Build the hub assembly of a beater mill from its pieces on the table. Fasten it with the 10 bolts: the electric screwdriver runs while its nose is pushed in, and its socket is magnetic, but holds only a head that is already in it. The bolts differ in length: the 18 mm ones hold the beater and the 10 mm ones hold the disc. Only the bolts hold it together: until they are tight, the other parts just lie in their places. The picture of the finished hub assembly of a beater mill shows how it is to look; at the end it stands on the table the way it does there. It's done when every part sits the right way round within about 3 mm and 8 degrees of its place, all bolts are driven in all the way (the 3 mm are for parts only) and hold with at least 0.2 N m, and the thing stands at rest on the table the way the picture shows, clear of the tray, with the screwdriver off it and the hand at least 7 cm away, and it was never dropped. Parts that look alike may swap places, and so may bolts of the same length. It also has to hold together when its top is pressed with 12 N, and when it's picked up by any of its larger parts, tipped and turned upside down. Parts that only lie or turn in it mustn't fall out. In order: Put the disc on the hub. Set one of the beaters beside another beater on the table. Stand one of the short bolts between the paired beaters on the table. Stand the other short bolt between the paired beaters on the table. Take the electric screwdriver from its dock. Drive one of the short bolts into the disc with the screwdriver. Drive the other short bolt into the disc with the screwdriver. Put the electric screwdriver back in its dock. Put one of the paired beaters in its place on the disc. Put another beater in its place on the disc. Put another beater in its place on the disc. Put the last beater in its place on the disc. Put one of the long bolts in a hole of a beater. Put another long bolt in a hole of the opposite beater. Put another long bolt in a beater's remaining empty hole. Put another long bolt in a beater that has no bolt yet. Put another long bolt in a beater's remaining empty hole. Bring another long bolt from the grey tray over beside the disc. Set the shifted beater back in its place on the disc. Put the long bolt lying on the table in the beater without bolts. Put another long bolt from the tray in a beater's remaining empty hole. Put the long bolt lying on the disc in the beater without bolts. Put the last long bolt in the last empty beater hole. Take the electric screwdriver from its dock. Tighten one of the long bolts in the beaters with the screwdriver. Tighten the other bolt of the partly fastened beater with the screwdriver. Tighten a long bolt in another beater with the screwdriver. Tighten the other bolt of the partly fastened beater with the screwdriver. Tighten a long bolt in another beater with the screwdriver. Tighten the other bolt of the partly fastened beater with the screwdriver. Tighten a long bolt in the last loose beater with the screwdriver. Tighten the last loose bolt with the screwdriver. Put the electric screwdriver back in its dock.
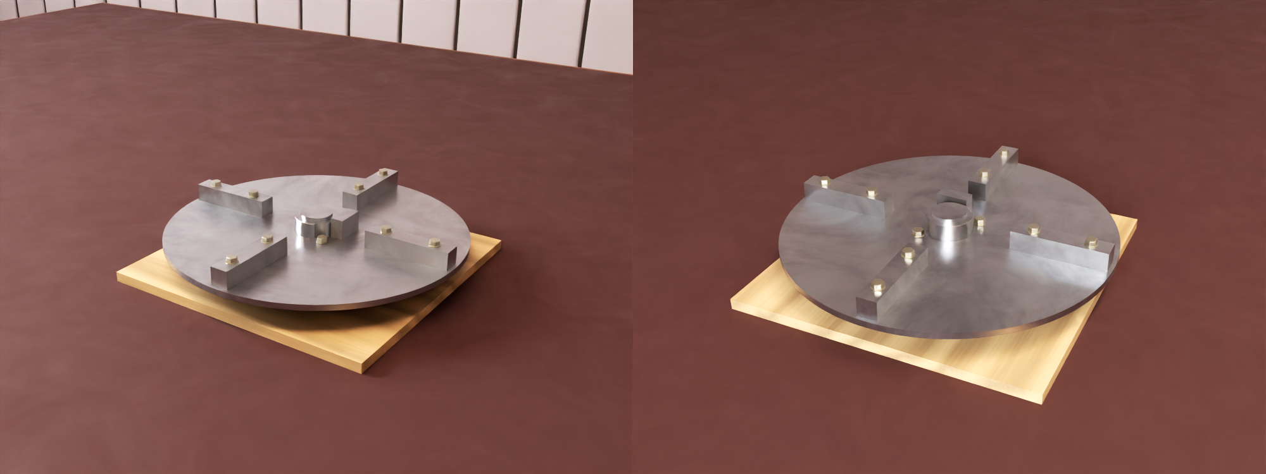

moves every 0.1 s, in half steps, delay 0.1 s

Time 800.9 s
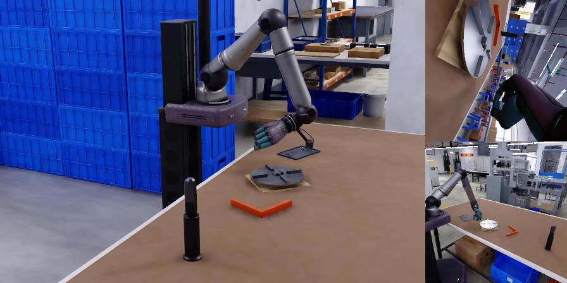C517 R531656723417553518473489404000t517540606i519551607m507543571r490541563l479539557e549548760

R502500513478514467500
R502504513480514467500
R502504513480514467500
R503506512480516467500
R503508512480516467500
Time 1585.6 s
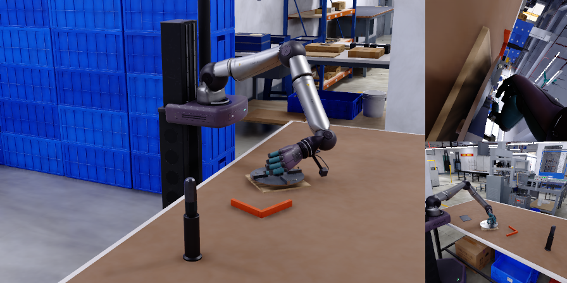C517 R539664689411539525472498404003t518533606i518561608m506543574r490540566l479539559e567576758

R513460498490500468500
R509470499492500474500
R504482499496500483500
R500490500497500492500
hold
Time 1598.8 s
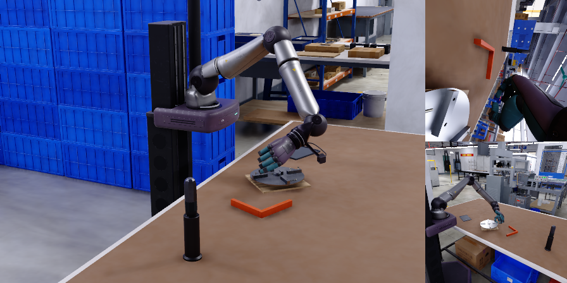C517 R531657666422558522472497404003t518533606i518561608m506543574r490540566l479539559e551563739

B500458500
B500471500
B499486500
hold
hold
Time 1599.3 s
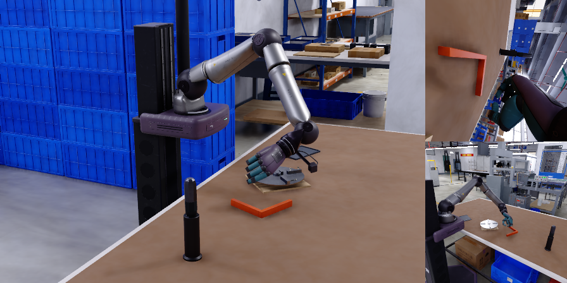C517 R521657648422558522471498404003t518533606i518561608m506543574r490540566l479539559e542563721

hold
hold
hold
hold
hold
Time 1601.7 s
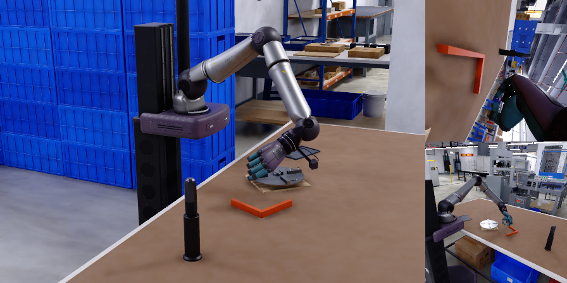C517 R523654649421557523472500404003t518533606i518561608m506543574r490540566l479539559e541561722

R514468510536488507500
R516476509539486508500
R514484510541486507500
R516486509541486507500t500501499i500499499
R515488512541484507500t500504498i500496498m500500498r500500499l500500499
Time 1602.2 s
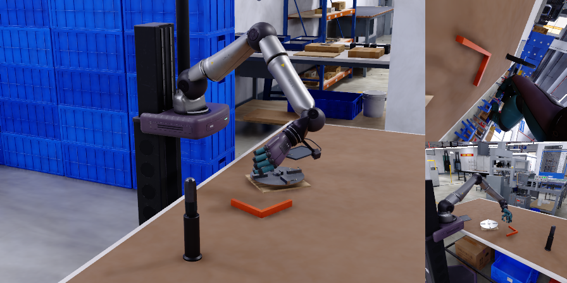C517 R526648651416545529481525405003t518533606i518561608m506543574r490540566l479539559e537558720

R515492512541484507500t501507497i501494497m500500497r500500497l500500497
R516494513541484504500t501508497i501493497m500500497
R515494512541484504500t500504499i500497499m500500497r500500497l500500497
R515494512541482504500t499495503i499504503m500500502r500500503l500500503
R516496513540482502500m500500502r500500502l500500502
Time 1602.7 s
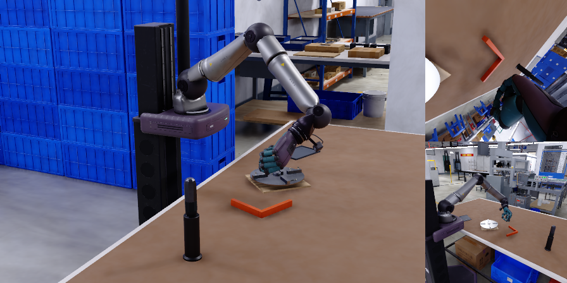C517 R529646654410532530491553416000t518541604i519554605m506543570r490540562l479539556e535558716

R516496513542482501500r500500502
R516496513542482501500m500500502r500500501l500500501
R516498513540482499500
R514500514539482500500r500500501
R514500514538480499500
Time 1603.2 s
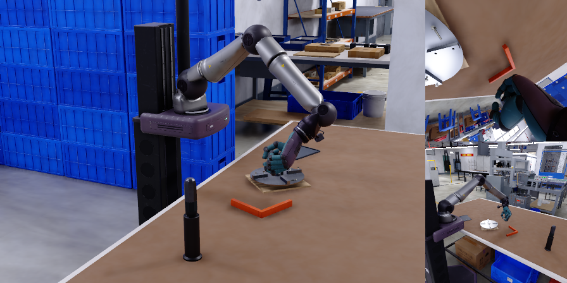C517 R533645656406522525501577436001t517535607i518559608m506543574r490540566l479539559e533559713

R516500516538480499500t500501500
R517500515539480498500
R517500515541480497500
R517500515540478495500
R517500515540478495500t500501499i500499499
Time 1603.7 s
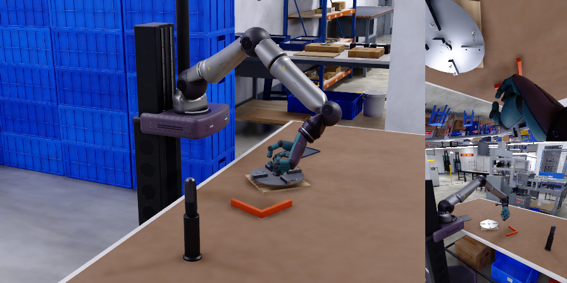C517 R537645659403517516510592463001t517535607i518559608m506543574r490540566l479539559e531561710

R516502516540478495500t501503498i501496498m500501498r500500498l500500499
R516502516539478493500t501505497i501494497m500500497r500500497l500500497e489510481
R514502517539476493500t501505497m500500497r500500497
R514500514538476492500t499498502i499502502m500500502r500500502l500500502
R514500514538476492500i499504503m500500502r500500502l500500502
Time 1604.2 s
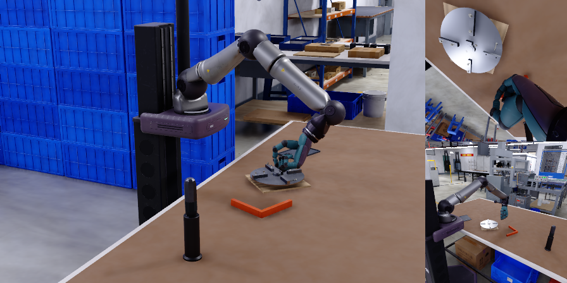C517 R541646662402519503518598495000t518540604i519554605m507543571r490540563l479539557e529562707

R516500516537476490500t499496502m500500502r500500503l500500502
R514500514537476490500m500500501l500500501
R514500514535476488500
R514500514535476488500
R514500514533476488500
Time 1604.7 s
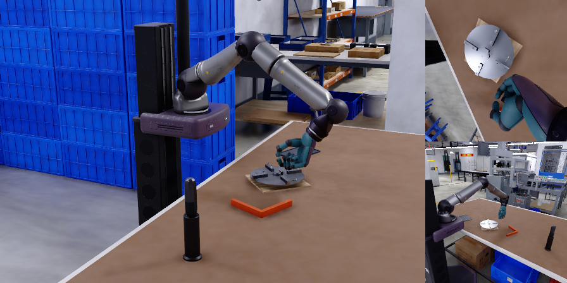C517 R545646664404527491524593527000t517536606i518558608m507543574r490540566l479539560e528563704

R512502514533476488500
R513502515534476487500t500501500
R513502515533476485500
R514502514533474485500
R513502513532474483500
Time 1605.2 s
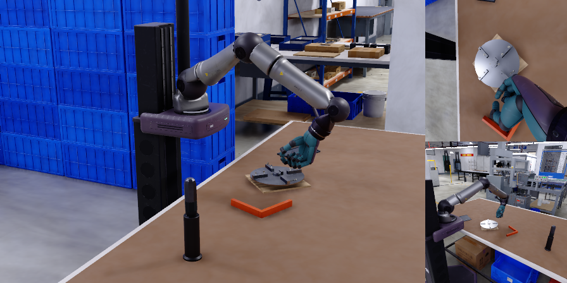C517 R549647667410540482525580555000t517537606i518558608m507543574r490540566l479539560e526564702

R513502513534474482500
R514502514533474480500
R513502513531474482500i500499500
R512504514530474480500
R512504514530476480500
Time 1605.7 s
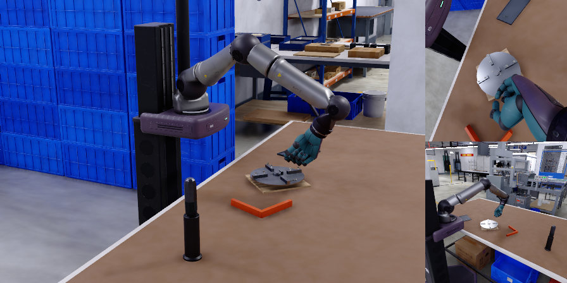C517 R552649670421557476520560577000t517537606i518557608m507543574r490540566l479539560e523565699

R512504514530476480500
R511506512527476479500
R511506512526474478500
R509508513528474477500
R511508512528474477500e479512480
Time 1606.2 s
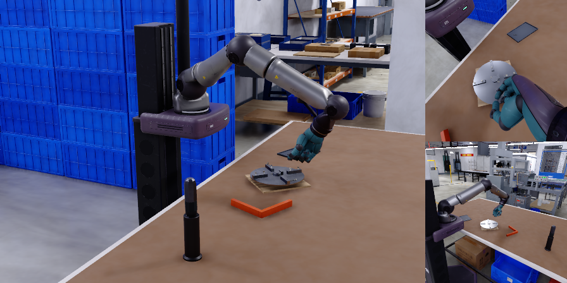C517 R556651672437574477512539591000t517537606i518557608m507543574r490540566l479539560e520565697

R511510512527474475500
R511512509525474473500
R511512509524474474500
R511514509524474474500
R511516512523474473500
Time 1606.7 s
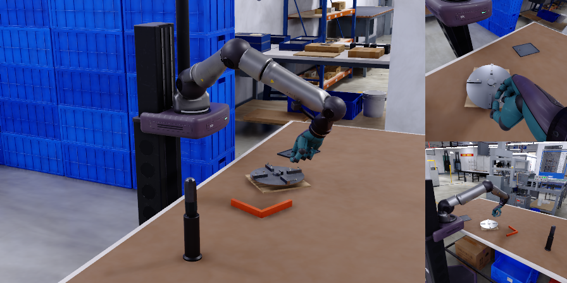C517 R559654675457588482498519598000t517537606i518557608m507543574r490540566l479539560e515568693

R511518512524474472500
R507520510522474471500
R508524509522474471500
R507528507518478473500
R508530509516480477500
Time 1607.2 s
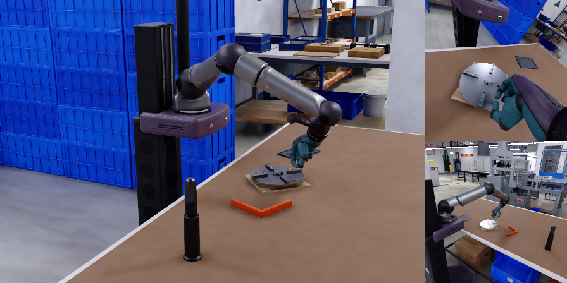C517 R563659677480598492480504598000t517537606i518557608m507543574r490540566l479539560e511571689

R506530508510486483500
R504530507508492490500
R503526505
R502518503
R502512503
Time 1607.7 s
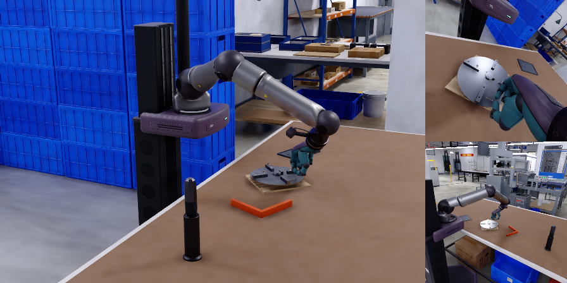C517 R565666679490599498472499596000t517537606i518557608m507543574r490540566l479539560e510576686

hold
hold
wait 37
R497500502
R491504504499498498500
R487508506499496498500
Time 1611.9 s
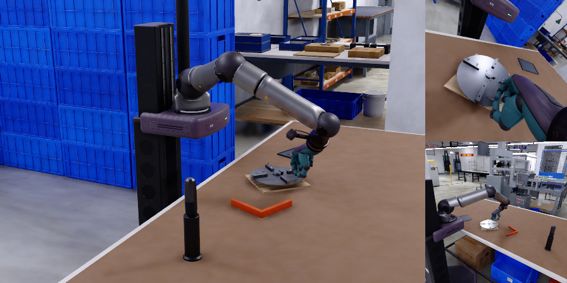C517 R565668679490599498472499596000t517537606i518557608m507543574r490540566l479539560e510577686

R484512506
R489514505500496500500
R492512503
R497510502
R498506501
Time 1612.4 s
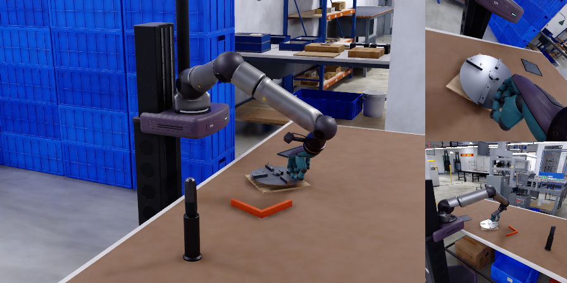C517 R563670680490599497470500595000t517537606i518557608m507543574r490540566l479539560e509577686

hold
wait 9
R498500501
R498502501
hold
hold
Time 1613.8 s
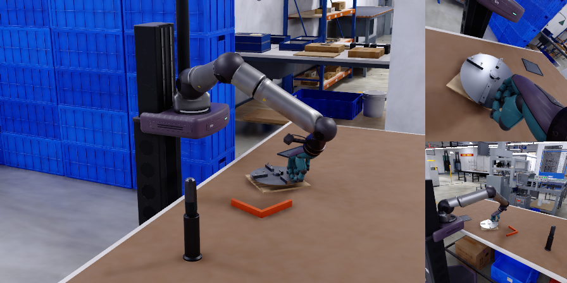C517 R562671680490599497470500595000t517537606i518557608m507543574r490540566l479539560e509577685

hold
hold
hold
hold
hold
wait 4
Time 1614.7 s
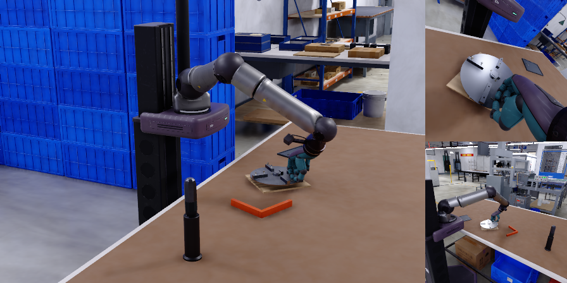C517 R562671680490599497470500595000t517537606i518557608m507543574r490540566l479539560e509578685

hold
Ri500500499
hold
hold
Ri500500501
R498496501i500500501
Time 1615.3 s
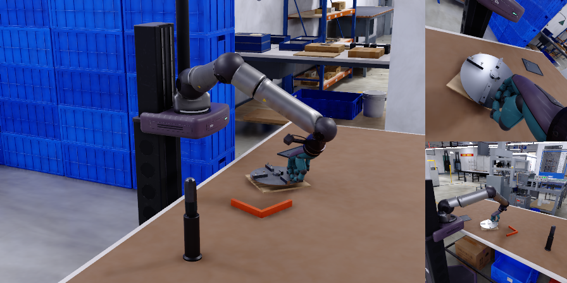C517 R562671680490599497470500595000t517537606i519557607m507543574r490540566l479539560e509578685

Rt500504500i500496500
Ri500495500
Rt500504500i500495500
Rt500503500i500497500
Rt500500499i500499499m500500499r500500499l500500499
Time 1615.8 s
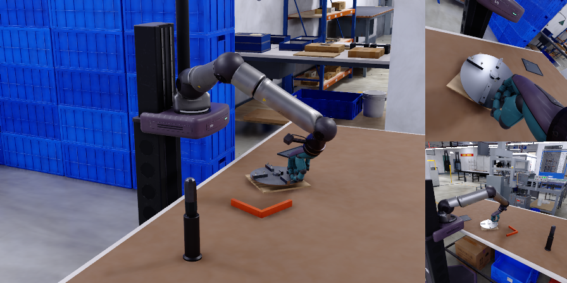C517 R562671680490599497470500595000t517540606i519553608m507543574r490540566l479539560e509577685

Rm500500498r500501498l500500498
Rr500500497
Rt500501499i500498499m500500498r500500498
Rr500500498l500501499
R498496501
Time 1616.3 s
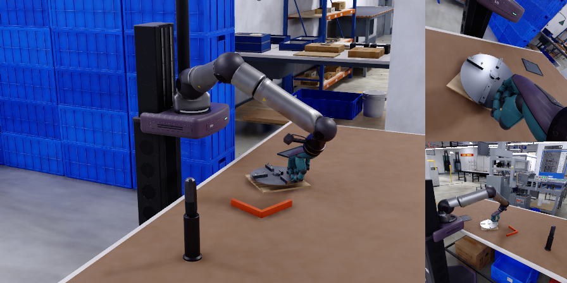C517 R562671680490599497470500595000t517540606i519553608m507543572r490540564l479539558e509577685

R498494501m500500499
R499490503
R499488503t501502500
R499482503
R498478501
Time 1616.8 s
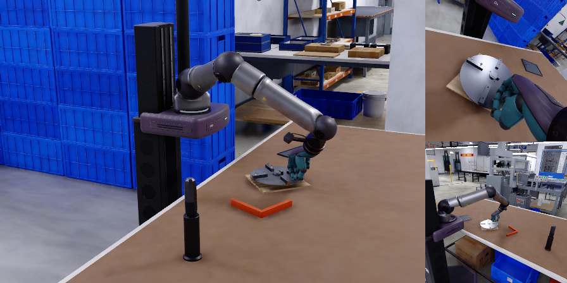C517 R562670680490599497470500595000t517540606i519553608m507543571r490541563l479540557e509577686

R498474501
R497474502
R498480501
hold
hold
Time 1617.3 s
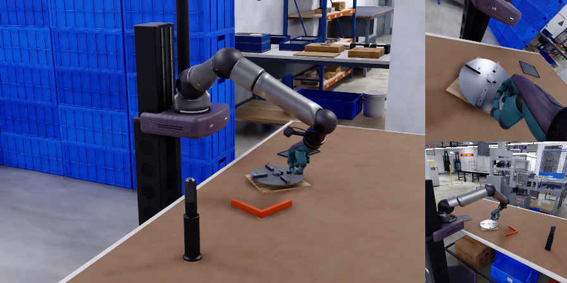C517 R562665680490599497470500595000t518540606i519553608m507543571r490541563l479540557e508574686

hold
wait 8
Rt500501499
hold
hold
hold
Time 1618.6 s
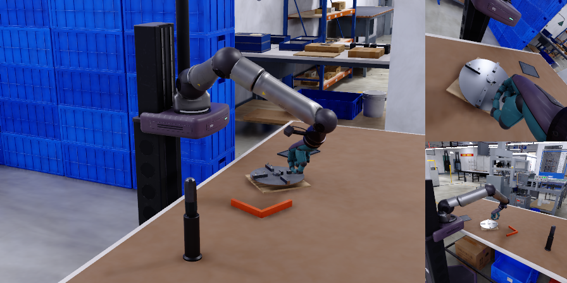C517 R562665680490599497470500595000t518540606i519553608m507543571r490541563l479540557e508573686

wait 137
R498494501498502501500
R498486501498504504500
R498480501494506509500
R499476503490510517500
R498478504485514524500
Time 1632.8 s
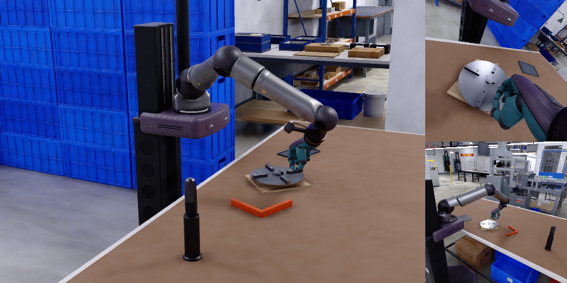C517 R562663679487599495472501596000t518540606i519553608m507543571r490541563l479540557e508572687

R499480506482518527500
R499484506478520529500
R502488506477522530500
R501490504475522531500
R501490504474522529500
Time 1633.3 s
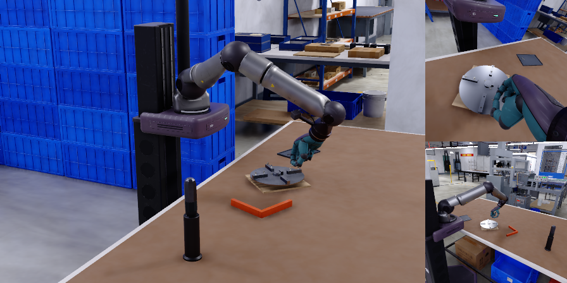C517 R562659680464592484485511598000t518540606i519553608m507543571r490541563l479540557e515570692

R498490504474522529500
R498490504473522528500
R498494504472522526500
R498494504471520524500
R498494504471520524500
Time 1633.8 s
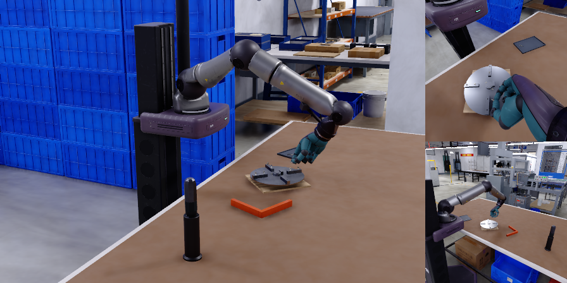C517 R561657680442577475498529596000t518540606i519553608m507543571r490541563l479540557e523569697

R499494503470520523500e527508518
R498496504468522524500
R497496502467522522500
R497496502466520521500
R497496502466520521500
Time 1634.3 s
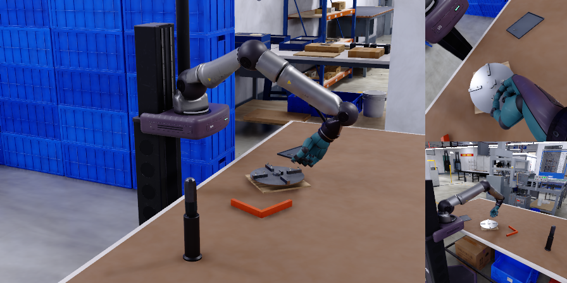C517 R560655680425558469506552585000t518540606i519553608m507543571r490541563l479540557e529570701

R497496502466520518500
R496498501466520518500
R496498501465518516500
R496498501462518516500
R496496501461518514500
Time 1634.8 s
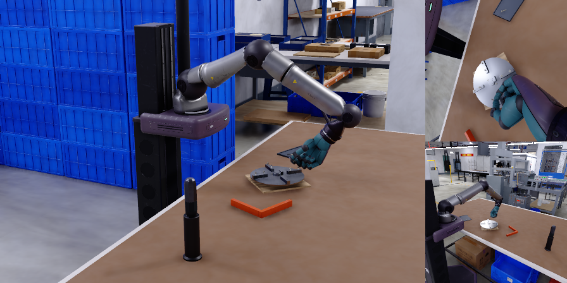C517 R559654680413538469508573567000t518540606i519553608m507543571r490541563l479540557e534570706

R496496501461520514500
R496498501462518511500
R496498501462518511500
R496498501462516511500
R494498499461516510500
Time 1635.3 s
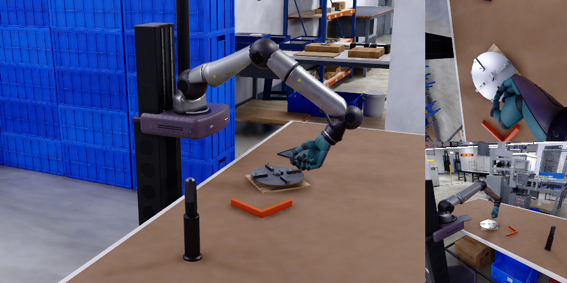C517 R558653681406521473508591541000t518540606i519553608m507543571r490541563l479540557e538570711

R494500502461516507500
R493498500458516506500
R493498500458516506500
R494498499458516506500
R494498499459516503500
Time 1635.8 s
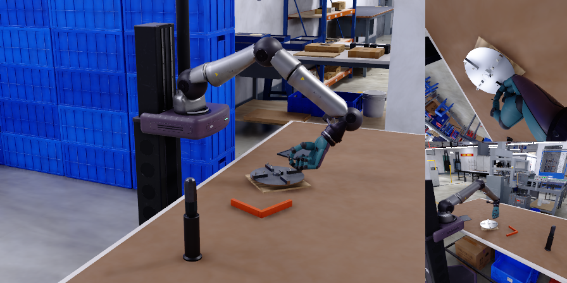C517 R557652681402508481506599510000t518540606i519553608m507543571r490541563l479540557e542569716

R494498499459514503500
R494496499458514502500
R494498499460512501500e511498517
R494498499458512499500
R494498499457512497500
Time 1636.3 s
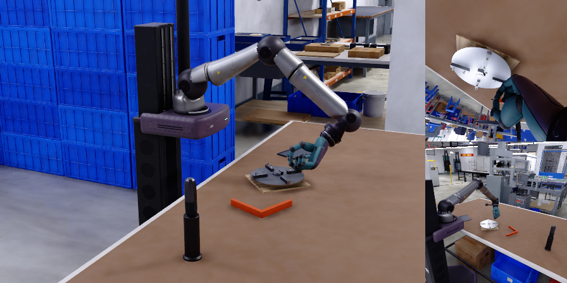C517 R556651681400501491503597478000t518540606i519553608m507543571r490541563l479540557e545569721

R494498499457512497500
R494496499457512497500
R493498500456510496500
R493498500458510495500
R493498500458508495500
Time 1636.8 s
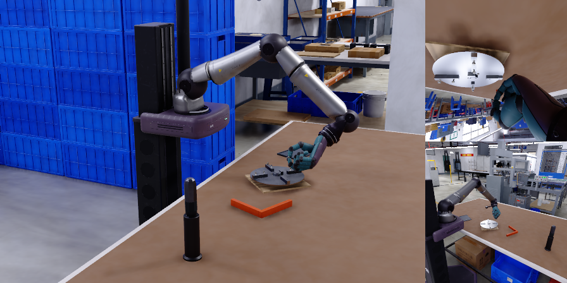C517 R555651681400502500502585447000t518540606i519553608m507543571r490541563l479540557e547568726

R493498500459508493500
R494498499458508492500
R493498500457508490500
R493498500456508488500
R493500500456506488500
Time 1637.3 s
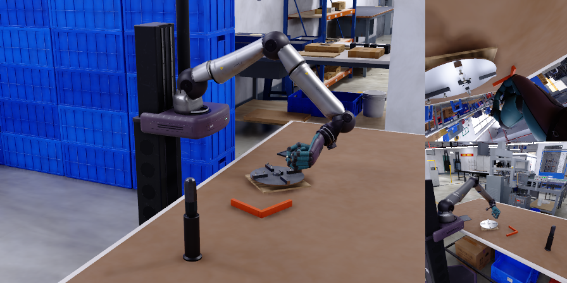C517 R554651681401509505502563422000t518540606i519553608m507543571r490541563l479540557e550566733

R493498500458506487500
R493500500459504489500
R493500500459504486500
R493502500459504486500
R494504502460504483500e507502524
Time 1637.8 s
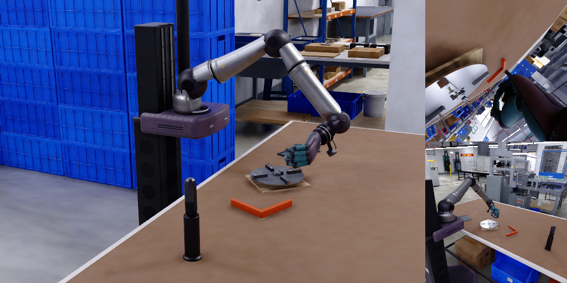C517 R553652681402521504503534406000t518540606i519553608m507543571r490541563l479540557e552565740

R494506502460502483500
R492510503464502486500
R494516502468502488500
R494524502477502491500
R496530501487500494500
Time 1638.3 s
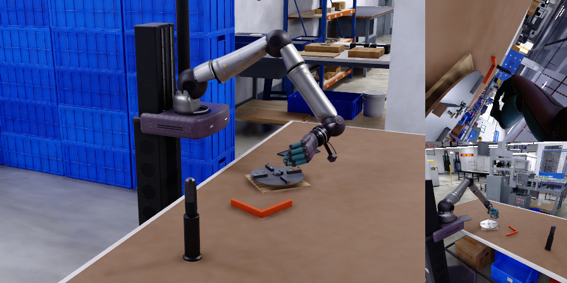C517 R552655681405532499503506400000t518540606i519553608m507543571r490541563l479540557e554566746

R497532499
R498532501
R500526500
R497518499
R497510499
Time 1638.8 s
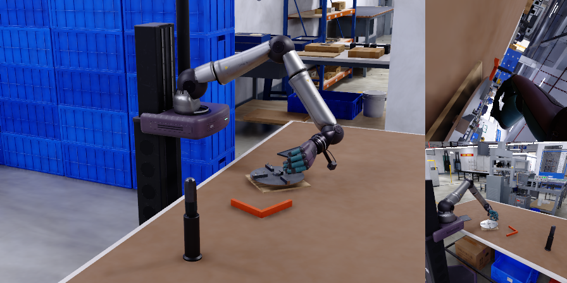C517 R552661681406533498503503400000t518540606i519553608m507543571r490541563l479540557e556571747

hold
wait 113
R496502498
R493508497
R493510497
R494510499
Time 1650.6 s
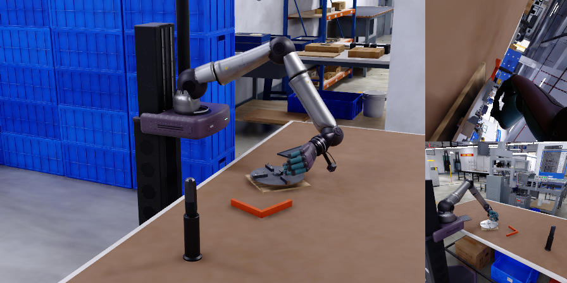C517 R552663681406533498503503400000t518540606i519553608m507543571r490541563l479540557e557573747

hold
R497504499
hold
hold
hold
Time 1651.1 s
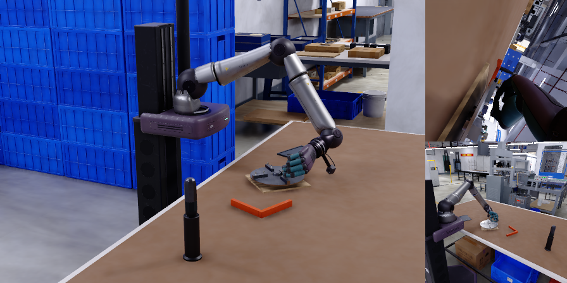C517 R551665681406533498503503400000t518540606i519553608m507543571r490541563l479540557e557574746

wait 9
R501504502
R503510501
R501510502
hold
hold
R497500499
